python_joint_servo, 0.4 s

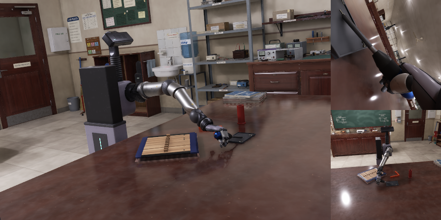R joints 35 107 28 47 -62 14 65, -156 -829 17, -29 -38 -88, 1 -92 39, 0, tips 12 50 97, 17 40 99, 4 30 99, -9 38 95. Torso joints 604. Base. Camera -1496 -1586 526, 76 61 -20, 60 -79 -11
arm.servo_j([0.615, 1.862, 0.484, 0.816, -1.075, 0.246, 1.128])
arm.gripper.move(0.000)
arm.move_thumb(0.012, 0.050, 0.097)
arm.move_index(0.017, 0.040, 0.099)
arm.move_middle(0.004, 0.030, 0.099)
arm.move_ring(-0.009, 0.038, 0.095)
torso.move(0.604)
base.move(0.000, 0.000, 0.000)

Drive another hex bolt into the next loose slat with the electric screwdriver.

arm.servo_j([0.549, 1.862, 0.556, 0.838, -1.035, 0.238, 1.088])
arm.move_thumb(0.021, 0.062, 0.090)
arm.move_index(0.017, 0.037, 0.099)
arm.move_middle(0.004, 0.028, 0.098)
